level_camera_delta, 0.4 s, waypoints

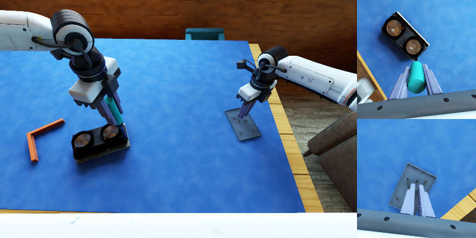R 263 568 409, 0 100 0, 84 0 54, 9. L -193 432 304, 0 100 -1, 28 1 96, 33. Base. Head 0 56. Camera 604, 0 83 56, 100 0 0

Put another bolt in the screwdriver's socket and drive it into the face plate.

R500500500500500500501 L498499500500500500467 B500500500
